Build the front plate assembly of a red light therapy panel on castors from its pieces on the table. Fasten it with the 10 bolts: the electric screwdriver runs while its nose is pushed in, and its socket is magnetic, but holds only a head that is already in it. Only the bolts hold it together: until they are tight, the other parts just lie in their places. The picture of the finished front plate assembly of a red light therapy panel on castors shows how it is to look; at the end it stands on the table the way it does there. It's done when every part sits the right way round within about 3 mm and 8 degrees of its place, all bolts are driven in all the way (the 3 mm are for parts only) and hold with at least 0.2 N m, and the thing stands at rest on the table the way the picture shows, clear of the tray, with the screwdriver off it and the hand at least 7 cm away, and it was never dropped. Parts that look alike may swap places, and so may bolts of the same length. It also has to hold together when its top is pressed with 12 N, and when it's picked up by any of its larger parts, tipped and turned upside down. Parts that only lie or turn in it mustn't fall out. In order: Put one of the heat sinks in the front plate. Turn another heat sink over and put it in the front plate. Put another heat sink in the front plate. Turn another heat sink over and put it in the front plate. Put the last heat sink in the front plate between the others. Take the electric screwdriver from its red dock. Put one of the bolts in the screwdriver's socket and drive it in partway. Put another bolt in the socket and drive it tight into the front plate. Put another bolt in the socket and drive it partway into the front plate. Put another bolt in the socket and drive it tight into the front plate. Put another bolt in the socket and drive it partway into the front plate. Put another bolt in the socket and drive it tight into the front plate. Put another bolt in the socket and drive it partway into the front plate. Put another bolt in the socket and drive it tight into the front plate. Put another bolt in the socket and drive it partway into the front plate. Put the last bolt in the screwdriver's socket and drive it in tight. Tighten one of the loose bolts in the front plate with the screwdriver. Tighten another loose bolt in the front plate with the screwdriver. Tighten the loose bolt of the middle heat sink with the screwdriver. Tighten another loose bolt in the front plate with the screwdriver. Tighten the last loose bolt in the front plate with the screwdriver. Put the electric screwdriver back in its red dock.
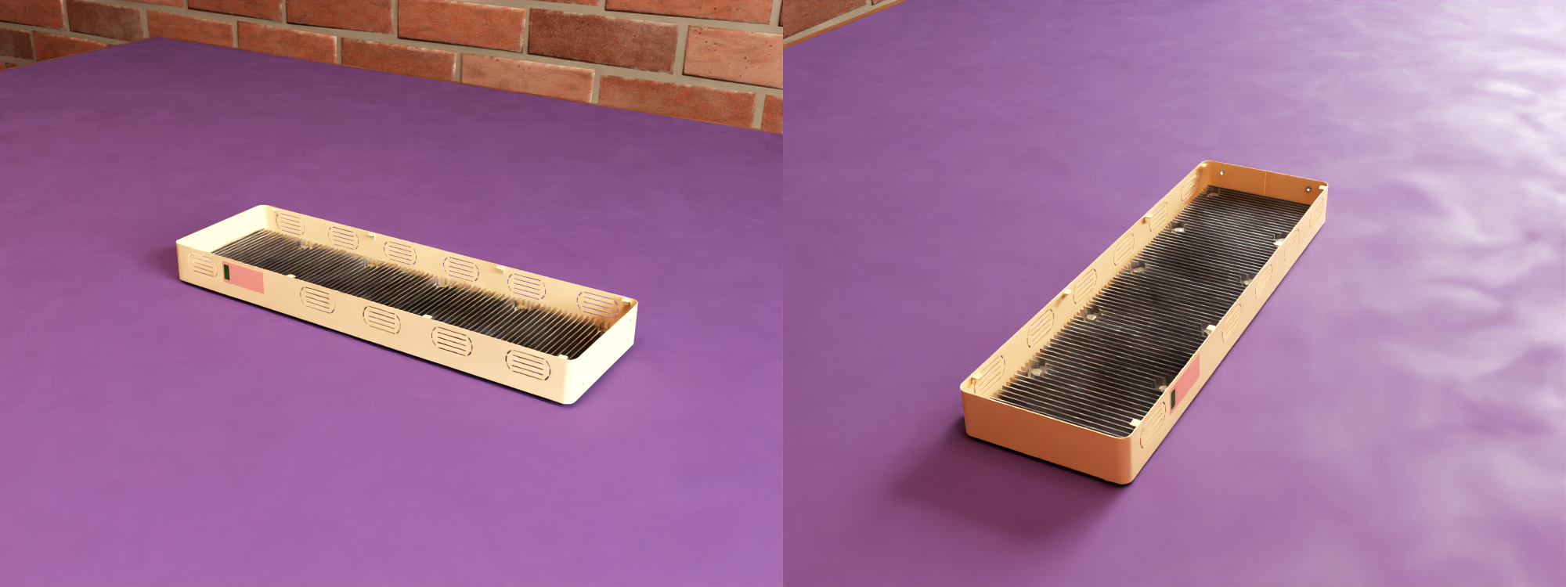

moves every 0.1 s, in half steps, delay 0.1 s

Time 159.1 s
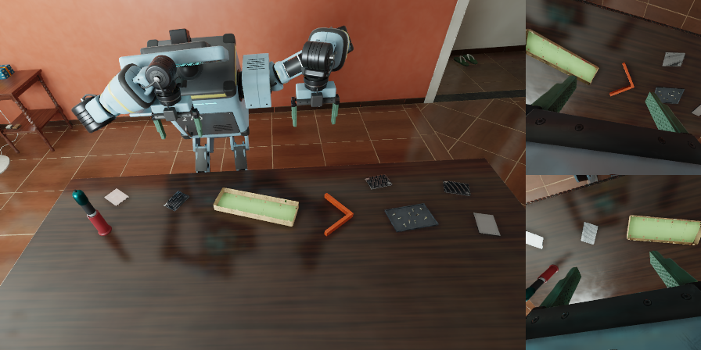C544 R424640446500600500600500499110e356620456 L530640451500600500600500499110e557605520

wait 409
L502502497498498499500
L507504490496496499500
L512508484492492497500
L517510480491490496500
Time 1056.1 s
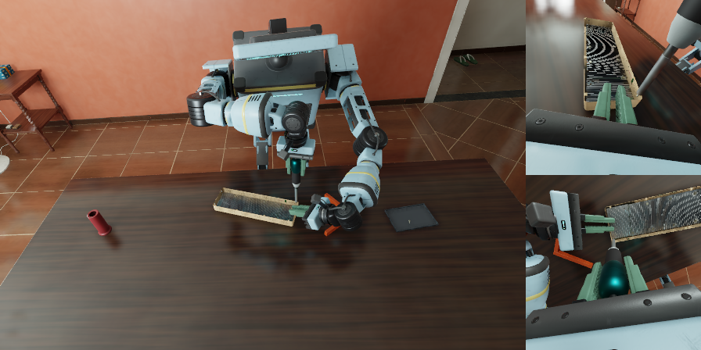C544 R515674431500600500404500527034e443624460 L510710422423540550554500584010e583673463

hold
hold
hold
hold
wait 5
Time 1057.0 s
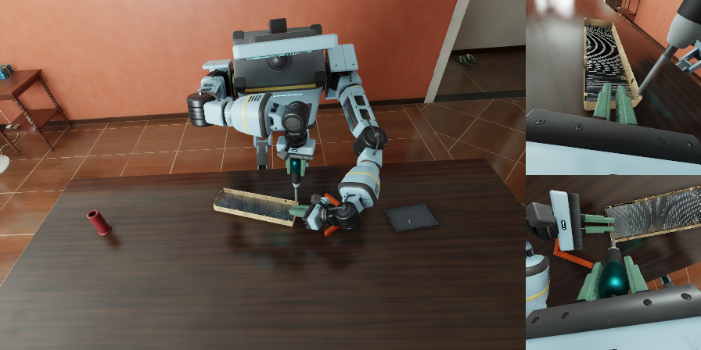C544 R515674431500600500404500527034e443624460 L510710422423540550554500584010e583673463

hold
hold
hold
hold
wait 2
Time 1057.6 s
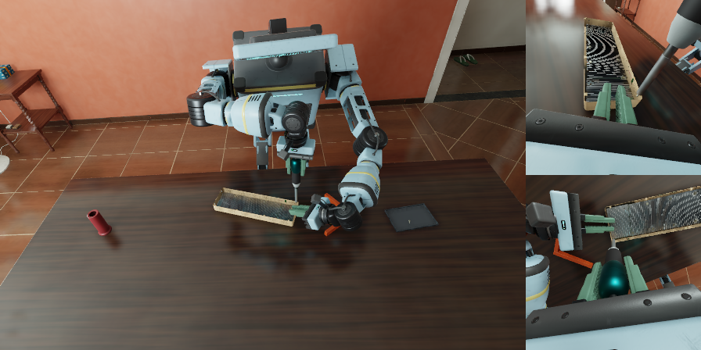C544 R515674431500600500404500527034e443624460 L510710422423540550554500584010e583673463

hold
hold
hold
hold
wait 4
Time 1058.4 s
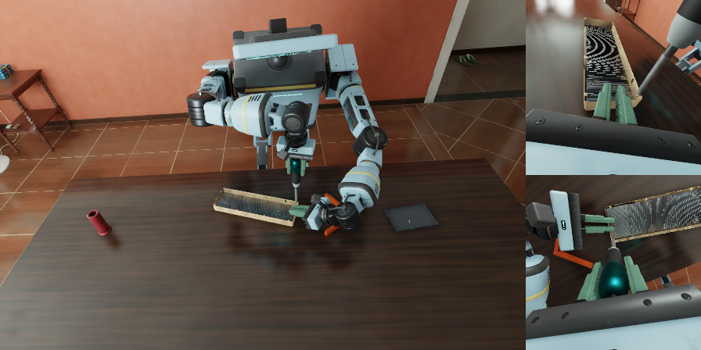C544 R515674431500600500404500527034e443624460 L510710422423540550554500584010e583673463

hold
hold
hold
hold
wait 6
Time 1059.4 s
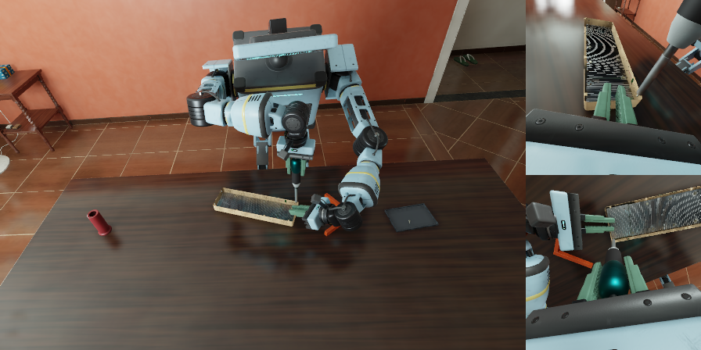C544 R515674431500600500404500527034e443624460 L510710422423540550554500584010e583673463

hold
hold
hold
hold
hold
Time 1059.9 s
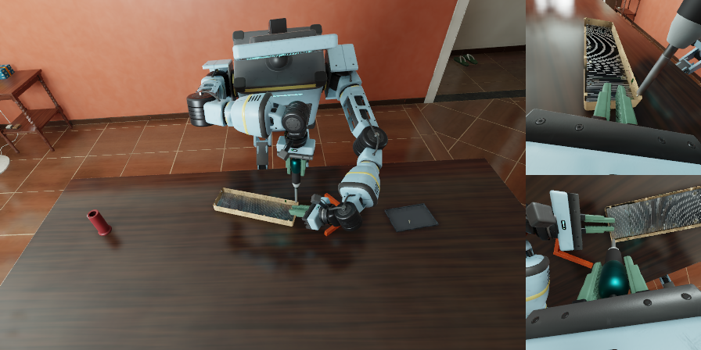C544 R515674431500600500404500527034e443624460 L510710422423540550554500584010e583673463

hold
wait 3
R498500499
R497502498
R496504495
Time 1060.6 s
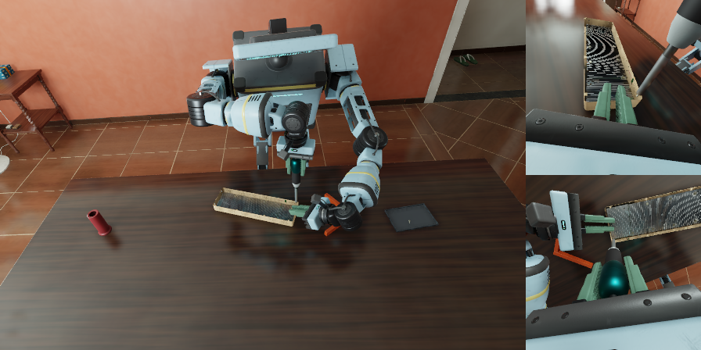C544 R515674431500600499404500527034e443624460 L510710422423540550554500584010e583673463

R495506494
R495506497
R498506499
R500508500
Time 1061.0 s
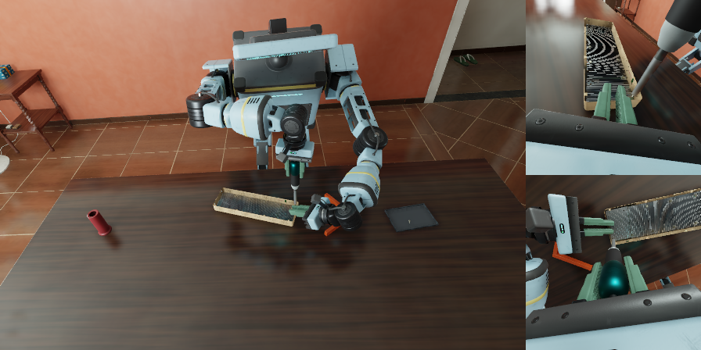C544 R514676430500600500404500527034e442625459 L510710422423540550554500584010e583673463

R500508500
R500508500
R503508500
R504508498
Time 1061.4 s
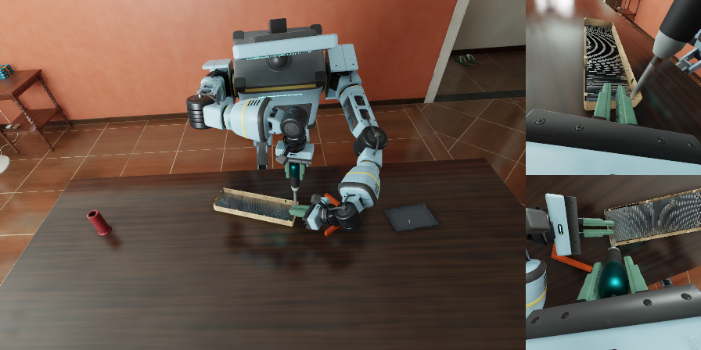C544 R514678430500600499404500527034e442626459 L510710422423540550554500584010e583673463

R504506498
R503504500
R502502501
hold
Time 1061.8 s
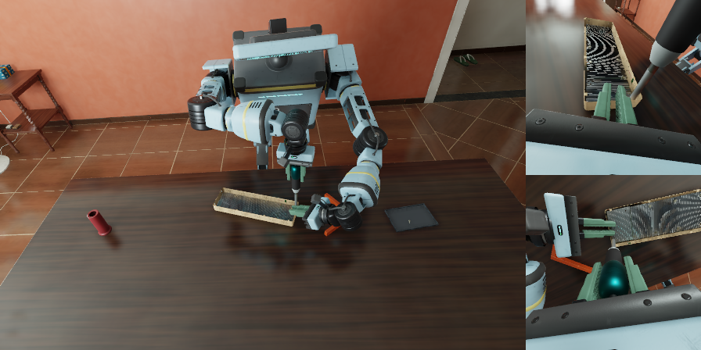C544 R514680429500600500404500527034e443627459 L510710422423540550554500584010e583673463

R500500500
R500502500
hold
R499500502
